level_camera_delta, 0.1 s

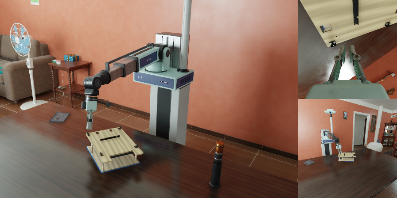R -293 648 1324, -4 93 -37, 31 -34 -89, 12. Base. Camera 792, 1 35 94, 100 -3 0

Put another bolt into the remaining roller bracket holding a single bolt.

R466508562487524490501 B500500500
